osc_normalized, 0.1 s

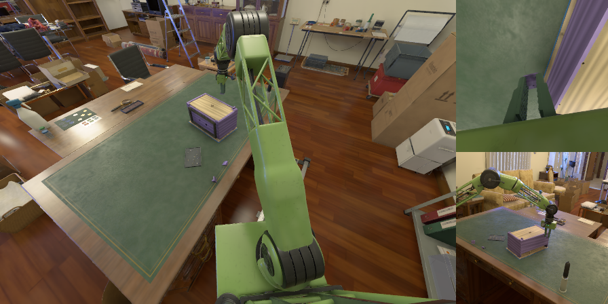R 1043 133 170, 0 0 -100, -94 34 0, 17. Base. Head -5 50. Camera 17 188 737, 64 -6 -77, -9 -100 0

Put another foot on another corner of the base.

[0.006, 0.113, 0.029, -0.009, -0.001, -0.118, 1.00, 0.000, 0.000, 0.000, 0.000, 0.000]
